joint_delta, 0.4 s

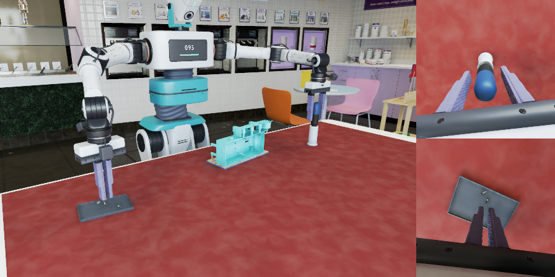R joints 86 48 -119 40 -65 67 159, 539 -538 43, 0 0 -100, -15 99 0, 10. L joints 82 59 -86 71 -93 86 12, 522 453 136, 0 0 -100, 0 -100 0, 64. Torso joints 373. Base. Camera 1365 -744 462, -78 54 -30, 57 82 -1

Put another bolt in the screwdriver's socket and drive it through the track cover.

R500500500500500500500501 L485495498491498483496500 B500500500
